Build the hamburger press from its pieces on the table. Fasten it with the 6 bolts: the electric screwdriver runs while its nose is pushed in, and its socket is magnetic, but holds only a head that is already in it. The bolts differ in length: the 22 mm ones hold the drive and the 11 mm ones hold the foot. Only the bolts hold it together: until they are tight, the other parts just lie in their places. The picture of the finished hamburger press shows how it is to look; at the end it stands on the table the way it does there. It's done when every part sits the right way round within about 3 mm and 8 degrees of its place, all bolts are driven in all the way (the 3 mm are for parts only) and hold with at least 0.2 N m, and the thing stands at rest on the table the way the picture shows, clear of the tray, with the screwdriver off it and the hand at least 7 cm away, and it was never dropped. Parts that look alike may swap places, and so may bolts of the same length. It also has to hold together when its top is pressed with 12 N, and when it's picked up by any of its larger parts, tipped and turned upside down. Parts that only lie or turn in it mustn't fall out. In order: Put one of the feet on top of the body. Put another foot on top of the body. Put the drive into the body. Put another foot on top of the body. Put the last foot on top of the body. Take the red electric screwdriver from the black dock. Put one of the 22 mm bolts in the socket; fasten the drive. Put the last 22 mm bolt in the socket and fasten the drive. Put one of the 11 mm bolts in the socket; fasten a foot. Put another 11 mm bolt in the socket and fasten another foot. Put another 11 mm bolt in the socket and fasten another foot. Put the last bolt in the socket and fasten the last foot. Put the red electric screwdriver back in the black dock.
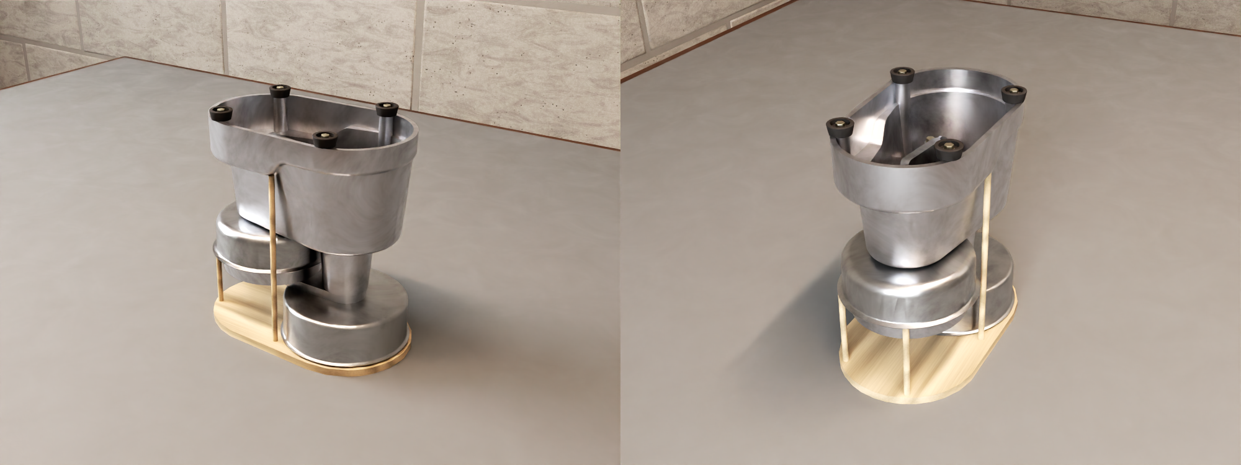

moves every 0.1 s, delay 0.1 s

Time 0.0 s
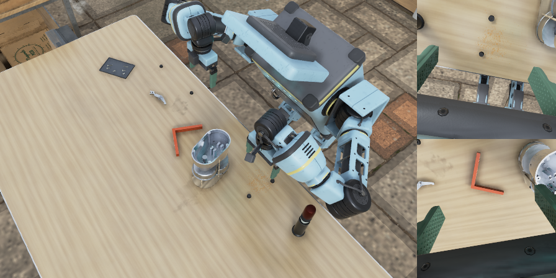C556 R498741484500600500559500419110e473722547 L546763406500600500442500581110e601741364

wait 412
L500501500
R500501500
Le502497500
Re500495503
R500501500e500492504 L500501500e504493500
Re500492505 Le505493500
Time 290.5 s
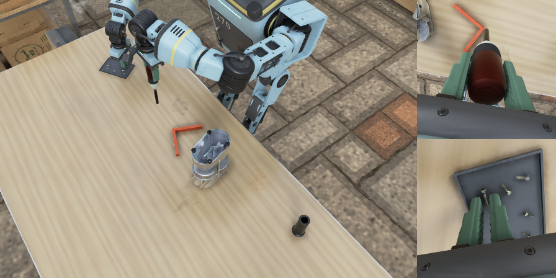C556 R402827584501600500459500409010e433739646 L455735479500600500442500581037e522696446

R500503500
hold
hold
R500501501500501500490
hold
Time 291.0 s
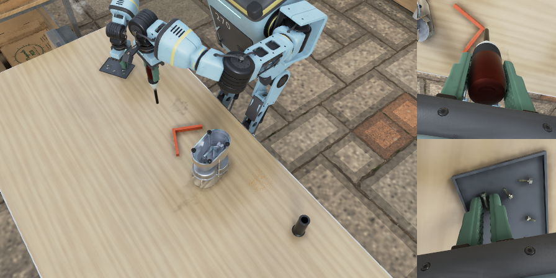C556 R402828584500600500459500409008e433739646 L455735479500600500442500581037e522696446

R500501500500500500500
hold
hold
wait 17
R500499499
R500492499
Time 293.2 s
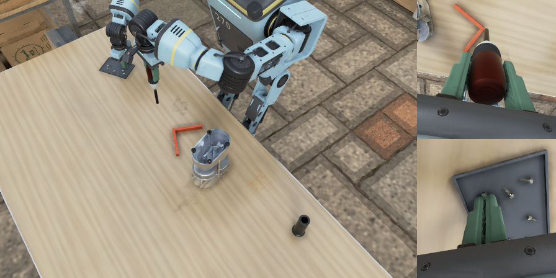C556 R402828584501600500458500409001e433739646 L455735479500600500442500581037e522696445

R500481499
R501467497499500499500
R505459491497501498500
R514465477493503494500
R521475463489505490500
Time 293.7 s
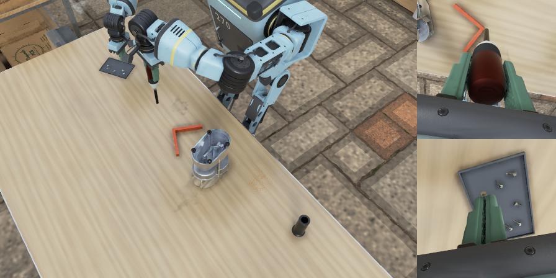C556 R405812579504600494456496410001e433734649 L455734479500600500442500581037e522696446

R525484454486506488500
R527489451485507487500
R528490451485507486500e496508486
R526490452485507486500
R526490451486506486500
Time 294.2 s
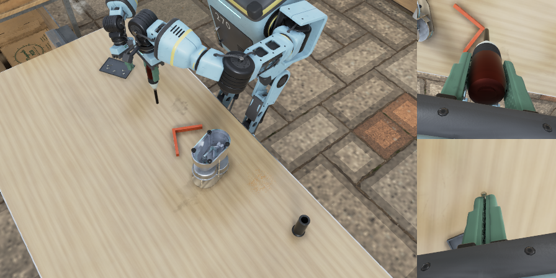C556 R417805555523592469444486418001e431737643 L455734479500600500442500581037e522696446

R528491451486506485500
R527488451486506485500
R526488453487505485500
R526488453487505485500
R527487452486505484500e502519477
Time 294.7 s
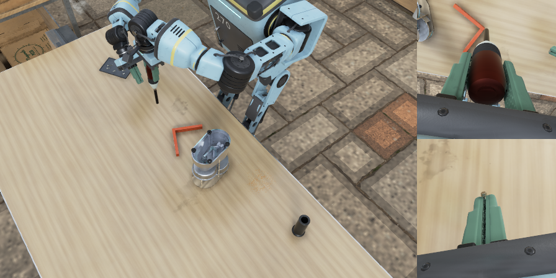C556 R433798525543569441431484430001e430748630 L455735479500600500442500581037e522696446

R527487453487505484500
R526487453488504484500
R526487454488503484500
R525487454487503484500
R525487454488503483500
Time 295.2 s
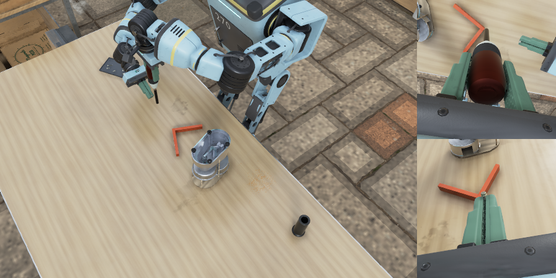C556 R447791499555537425422491438001e435761614 L455734479500600500442500581037e522696446

R525486455488503483500
R522484460490502486500
R517483469492501488500
R510480482495501493500
R504481494
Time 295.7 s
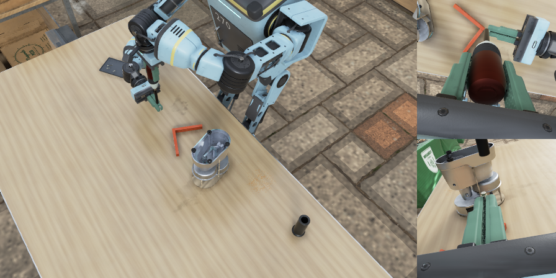C556 R457783480559510420419500441001e443771600 L455735479500600500442500581037e522696446

R500486500
R500495501
R500499500
hold
hold
hold
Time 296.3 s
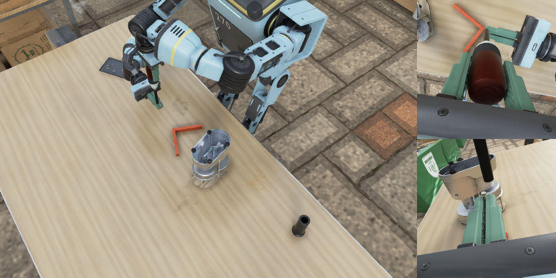C556 R457778479558509419419500442001e442770599 L455735479500600500442500581037e522696446

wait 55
L502500501
L504503502
L505506503
L504507502
R500499500 L502506502
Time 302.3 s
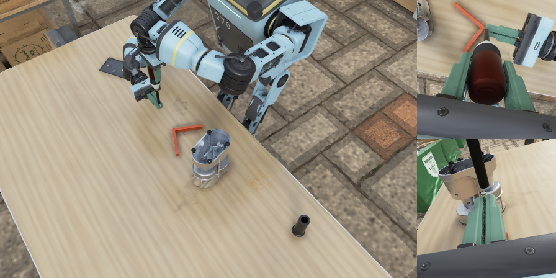C556 R457778479558510419419500442001e442770599 L456737480500600500442500581037e523698444

L501504501
L501501500500504500500
L500501500500512500500
L500501501500520500500
R500499500499500499500 L500501501500527500500
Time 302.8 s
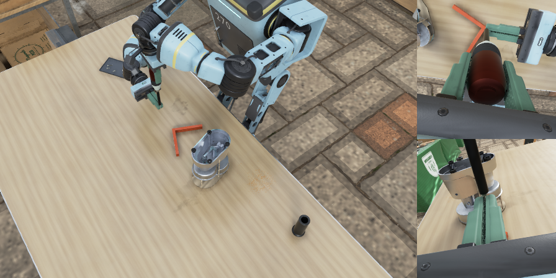C556 R457779479558510419419500442001e441769599 L457738480500600500456500590037e523699444

L500500500500532500500e500501500
L501500500500534499500
R500498500 L501500500500534499500
L500501500500533500500
L500500500500533500500
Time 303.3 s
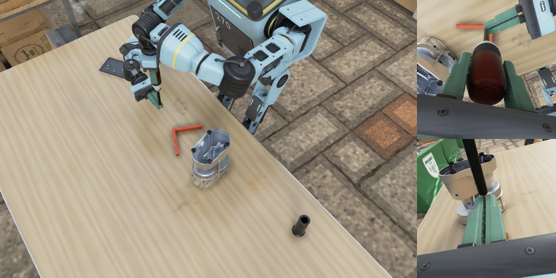C556 R457779479558509419419500442001e442770599 L457738480500600500518500598037e523701444

L500500500500533500500e501500499
L500500500500530500500
L500500500500524500500
L500500500500516500500
L501500500500507500500
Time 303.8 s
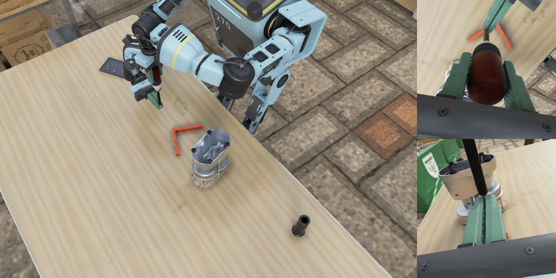C556 R457778479558509419419500442001e442770599 L457738480500600500561500579037e523701444

hold
L500500500
hold
hold
hold
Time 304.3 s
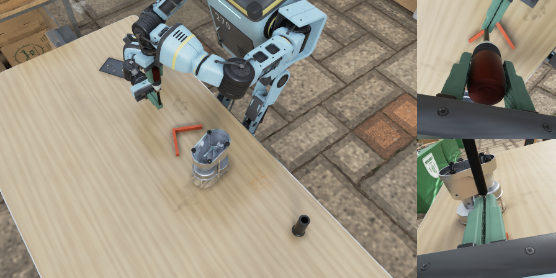C556 R457778479558509419419500442001e442770599 L457738480500600500563500577037e523701444

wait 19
L501501500500497500500
L501501500500489500500
L500500500500481500500
L500500500500473500500
L500501500500468500500e501496501
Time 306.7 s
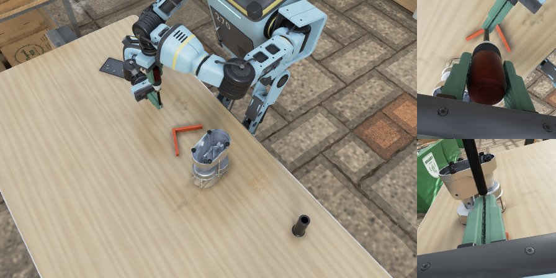C556 R457779479558509419419500441001e442770599 L457738480500600500545500589037e523701444

L500501500500467500500
L500500500500467499500
L500502500500467499500
L500500500499467500500e501496499
L500499500500467500500
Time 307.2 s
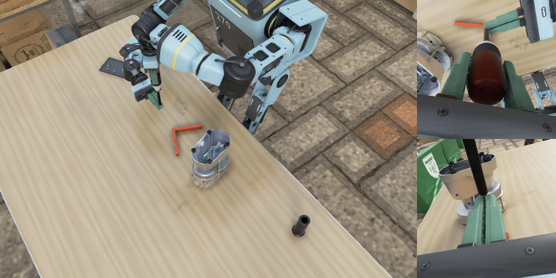C556 R457778479558509419419500442001e442770599 L457738480500600500484500599037e523699444

L500499500500469500500
L500498500500475500500
L500500501500484500500
L500500501500492500500
hold
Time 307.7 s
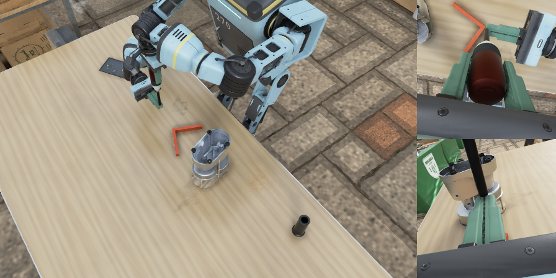C556 R457778479558509419419500441001e442770599 L457738480500600500442500582037e523699444

L500499500
hold
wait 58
R500500500500500500514
R500500500500500500510
hold
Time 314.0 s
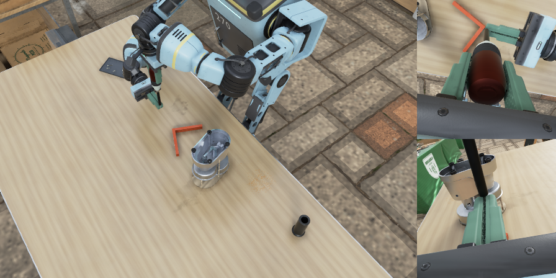C556 R457778479558509419419500442010e442770599 L457738480500600500442500581037e523699444

hold
R500500501
R496499506
R491499512
R490498514
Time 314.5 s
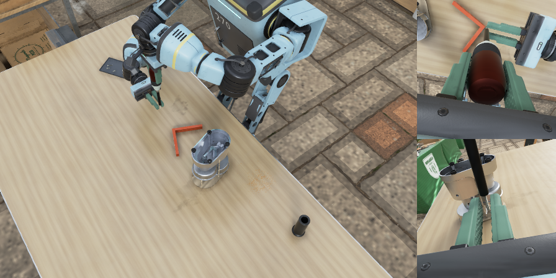C556 R456778481558509419419500442011e441770601 L457738480500600500442500581037e523699444

R491498513
R494498508
L500499500
R500500501
hold
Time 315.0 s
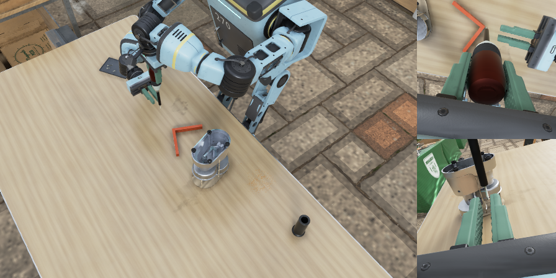C556 R453777486558509419419500442011e440769605 L457738480500600500442500581037e523699444

hold
hold
hold
hold
hold
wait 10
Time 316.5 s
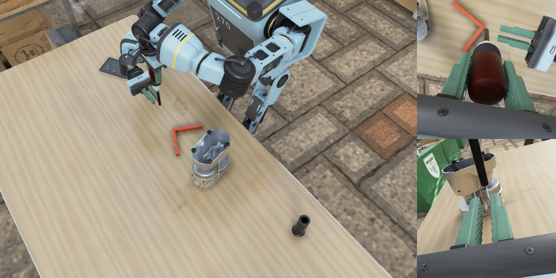C556 R453777486558509419419500442011e441769605 L457738480500600500442500581037e523699444

hold
hold
hold
hold
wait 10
L502493499
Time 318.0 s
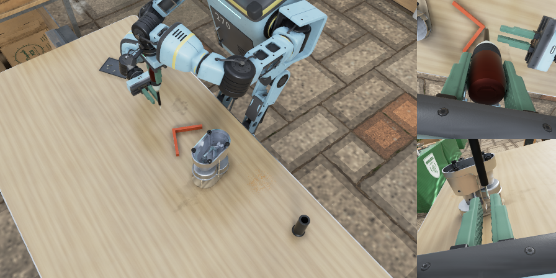C556 R453777486558509419419500442011e440769605 L457738480500600500442500581037e523699444

L504486497
L515487489e515492490
R500500500500500500503 L530494477
R498502504503500500500 L540499470
R494504509508501499494 L543499468
